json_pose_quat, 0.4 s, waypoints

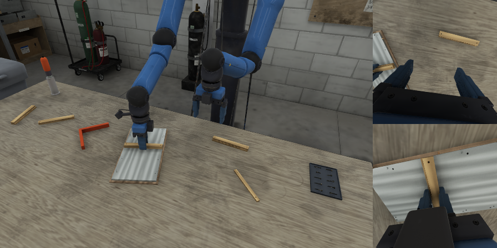R 638 -121 29, 0 -1 -100, 93 37 0, 21. L 520 111 162, 0 0 -100, 0 100 0, 94. Base. Camera 1248 352 665, -74 -34 -58, -42 91 1
{"right": {"position": [0.638, -0.121, 0.029], "rotation": [0.002, 0.561, 0.828, -0.004], "gripper": 0.021}, "left": {"position": [0.520, 0.111, 0.162], "rotation": [0.000, 0.001, -1.000, -0.002], "gripper": 0.094}, "base": [0.000, 0.000, 0.000]}

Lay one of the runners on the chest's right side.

{"right": {"position": [0.638, -0.122, 0.024], "rotation": [0.003, 0.562, 0.827, -0.004], "gripper": 0.000}}
